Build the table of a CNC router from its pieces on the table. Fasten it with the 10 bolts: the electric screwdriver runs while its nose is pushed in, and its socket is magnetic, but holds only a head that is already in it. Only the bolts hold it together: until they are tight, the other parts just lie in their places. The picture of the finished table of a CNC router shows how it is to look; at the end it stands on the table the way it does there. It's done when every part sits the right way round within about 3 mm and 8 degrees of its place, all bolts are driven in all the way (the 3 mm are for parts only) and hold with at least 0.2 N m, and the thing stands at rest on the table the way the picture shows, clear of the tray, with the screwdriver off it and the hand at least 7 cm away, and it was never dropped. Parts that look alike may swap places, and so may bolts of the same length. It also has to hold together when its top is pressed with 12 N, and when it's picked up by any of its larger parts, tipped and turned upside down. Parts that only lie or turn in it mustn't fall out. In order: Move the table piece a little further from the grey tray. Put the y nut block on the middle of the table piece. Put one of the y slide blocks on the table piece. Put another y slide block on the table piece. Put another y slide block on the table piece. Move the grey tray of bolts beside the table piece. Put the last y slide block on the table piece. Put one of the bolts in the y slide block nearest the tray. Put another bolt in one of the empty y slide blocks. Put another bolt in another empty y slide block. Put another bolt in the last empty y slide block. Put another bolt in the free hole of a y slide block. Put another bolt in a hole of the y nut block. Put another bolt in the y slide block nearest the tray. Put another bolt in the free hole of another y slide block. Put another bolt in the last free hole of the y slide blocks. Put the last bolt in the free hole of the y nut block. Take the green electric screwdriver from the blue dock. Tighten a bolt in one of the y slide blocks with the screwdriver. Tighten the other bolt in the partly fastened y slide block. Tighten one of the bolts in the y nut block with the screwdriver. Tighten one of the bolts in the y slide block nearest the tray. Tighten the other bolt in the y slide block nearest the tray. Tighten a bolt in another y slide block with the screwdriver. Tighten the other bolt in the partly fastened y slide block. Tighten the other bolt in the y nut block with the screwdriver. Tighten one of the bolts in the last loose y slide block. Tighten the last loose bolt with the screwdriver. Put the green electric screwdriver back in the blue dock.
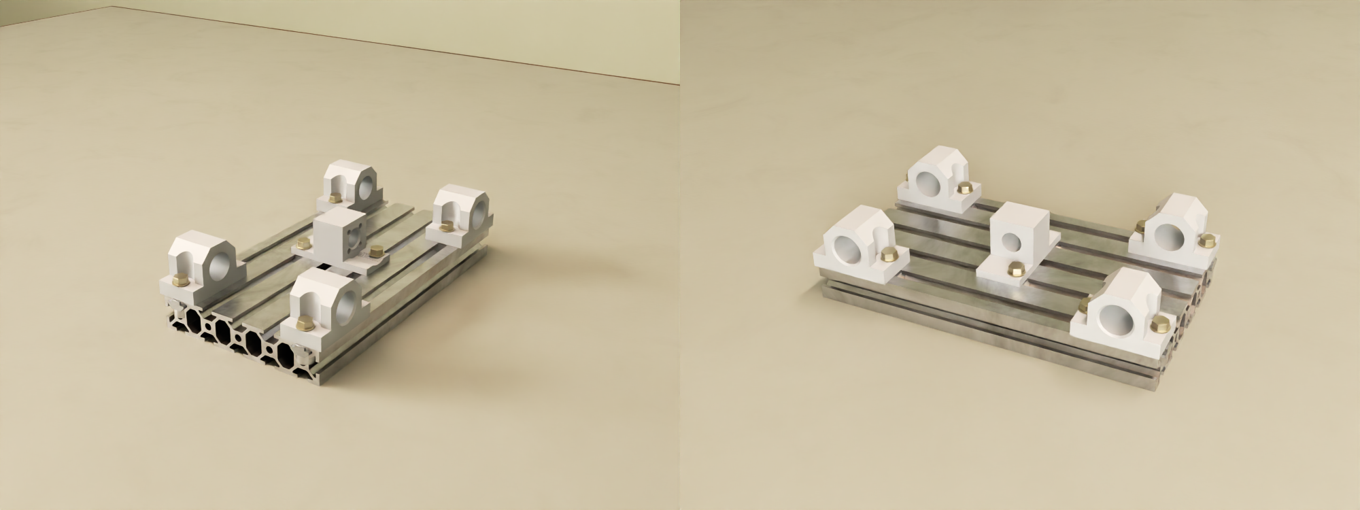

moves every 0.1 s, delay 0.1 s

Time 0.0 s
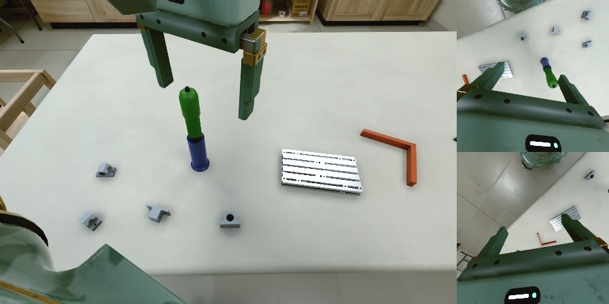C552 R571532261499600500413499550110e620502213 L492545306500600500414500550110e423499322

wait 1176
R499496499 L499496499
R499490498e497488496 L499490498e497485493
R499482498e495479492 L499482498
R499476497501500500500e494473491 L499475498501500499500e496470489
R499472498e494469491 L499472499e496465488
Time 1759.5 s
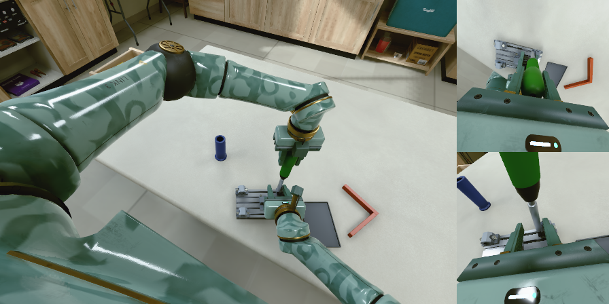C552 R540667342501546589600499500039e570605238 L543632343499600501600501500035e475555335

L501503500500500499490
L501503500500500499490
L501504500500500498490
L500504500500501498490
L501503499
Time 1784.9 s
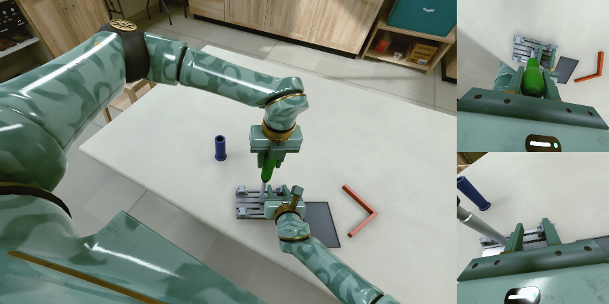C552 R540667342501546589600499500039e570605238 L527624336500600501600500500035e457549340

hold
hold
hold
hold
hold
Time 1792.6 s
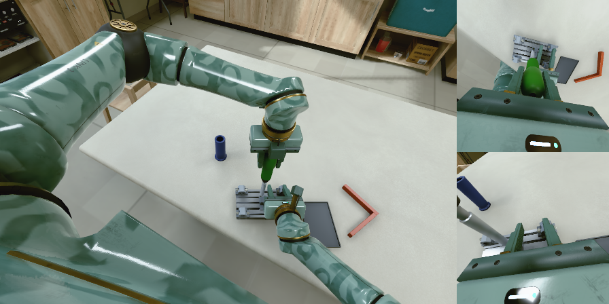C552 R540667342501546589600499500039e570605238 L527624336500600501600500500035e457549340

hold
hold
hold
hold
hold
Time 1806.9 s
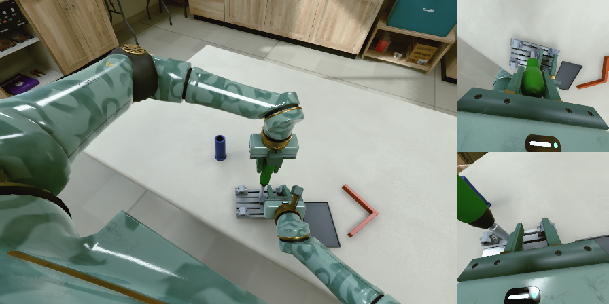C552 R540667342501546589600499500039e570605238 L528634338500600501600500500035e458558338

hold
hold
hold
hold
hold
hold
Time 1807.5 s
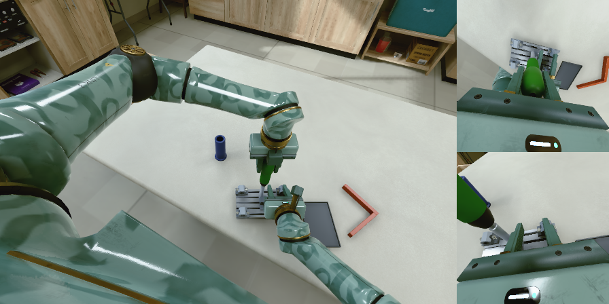C552 R540667342501546589600499500039e570605238 L528634338500600501600500500035e458558338

hold
hold
hold
hold
hold
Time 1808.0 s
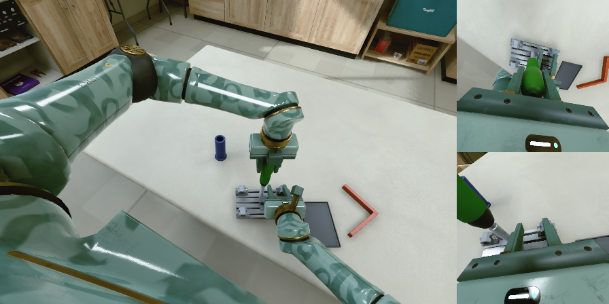C552 R540667342501546589600499500039e570605238 L528634338500600501600500500035e458558338

hold
hold
hold
hold
hold
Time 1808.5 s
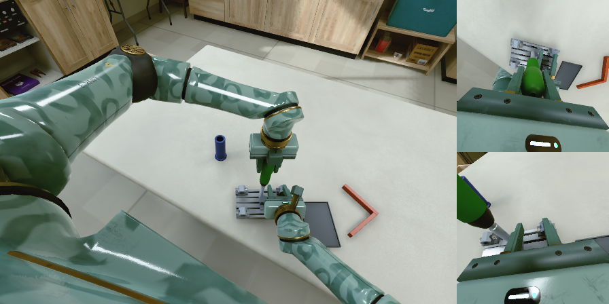C552 R540667342501546589600499500039e570605238 L528634338500600501600500500035e458558338

hold
hold
hold
hold
hold
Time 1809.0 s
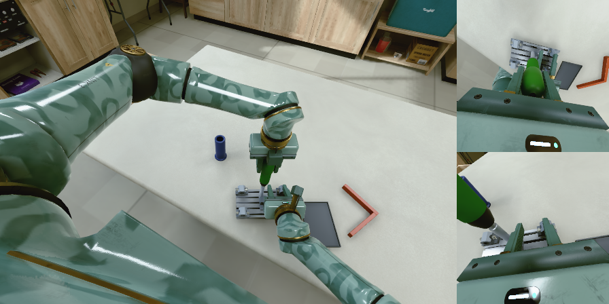C552 R540667342501546589600499500039e570605238 L528634338500600501600500500035e458558338

hold
hold
hold
hold
hold
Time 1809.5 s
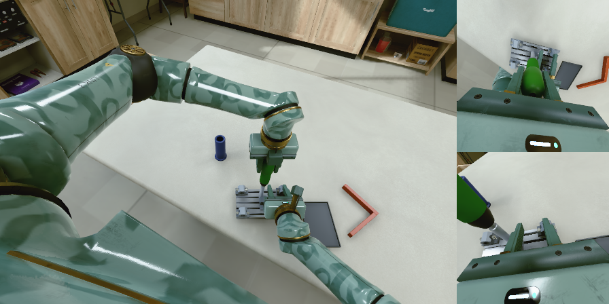C552 R540667342501546589600499500039e570605238 L528634338500600501600500500035e458558338

hold
hold
hold
hold
hold
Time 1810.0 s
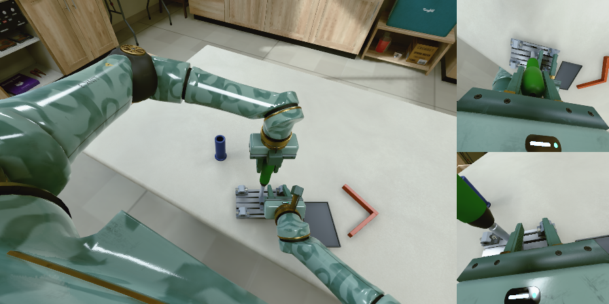C552 R540667342501546589600499500039e570605238 L528634338500600501600500500035e458558338

hold
hold
hold
hold
hold
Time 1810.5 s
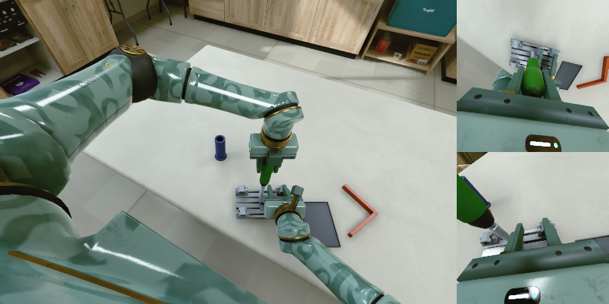C552 R540667342501546589600499500039e570605238 L528634338500600501600500500035e458558338

hold
hold
hold
hold
hold
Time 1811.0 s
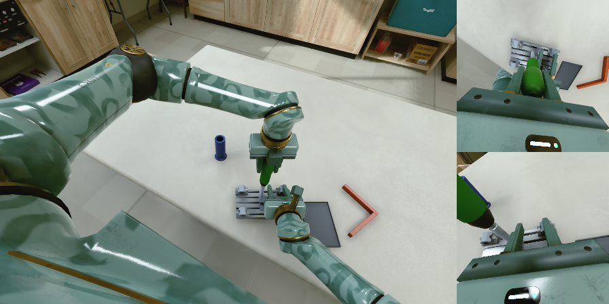C552 R540667342501546589600499500039e570605238 L528634338500600501600500500035e458558338

hold
hold
hold
hold
hold
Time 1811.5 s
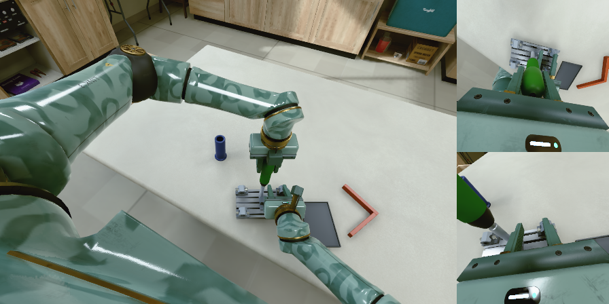C552 R540667342501546589600499500039e570605238 L528634338500600501600500500035e458558338

hold
hold
hold
hold
hold
hold
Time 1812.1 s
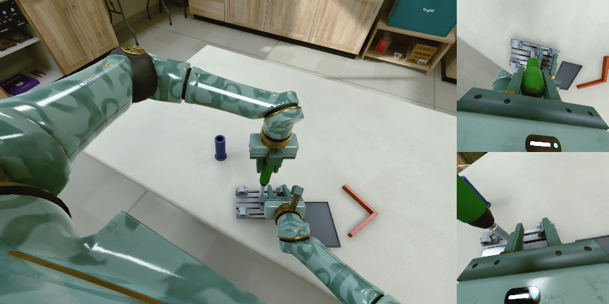C552 R540667342501546589600499500039e570605238 L528634338500600501600500500035e458558338

hold
hold
hold
hold
hold
hold
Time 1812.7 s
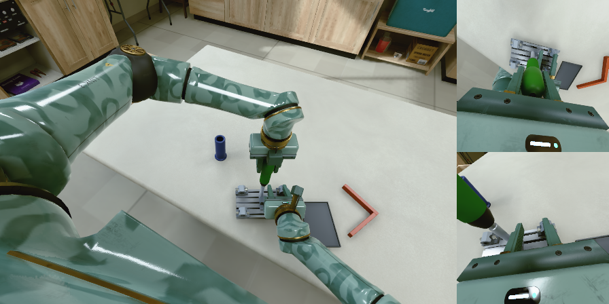C552 R540667342501546589600499500039e570605238 L528634338500600501600500500035e458558338

hold
hold
hold
hold
hold
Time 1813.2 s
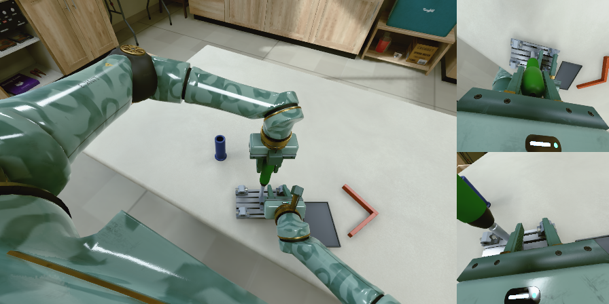C552 R540667342501546589600499500039e570605238 L528634338500600501600500500035e458558338

hold
hold
hold
hold
hold
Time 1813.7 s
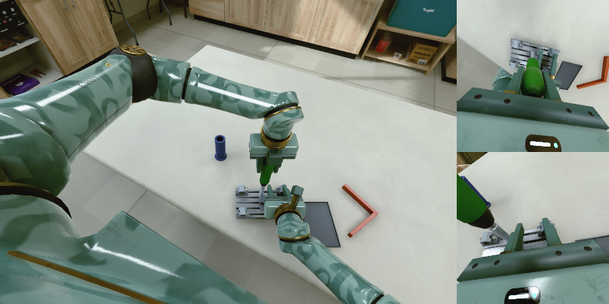C552 R540667342501546589600499500039e570605238 L528634338500600501600500500035e458558338

hold
hold
hold
hold
L499502500
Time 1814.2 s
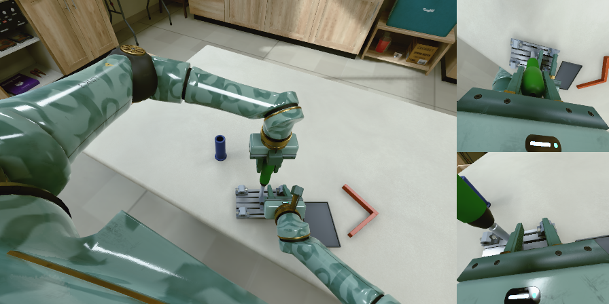C552 R540667342501546589600499500039e570605238 L528634338500600501600500500035e458558338

L499495500
L499487500
L500481500
L497478499
L486484502
